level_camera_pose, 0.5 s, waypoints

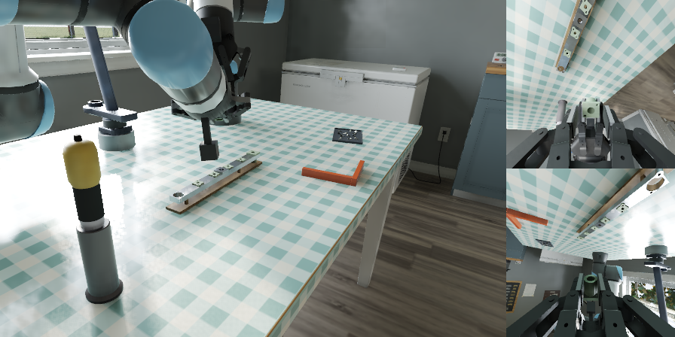R -59 151 602, 8 48 88, -99 12 3, 19. L -62 119 644, 9 87 -48, 99 -11 -2, 38. Camera 342, 1 39 92, 100 -3 0
R485538401508548588401512503019 L484530411509587452599489498038

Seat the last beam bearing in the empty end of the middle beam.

R485538400508548588401512503009 L485531410
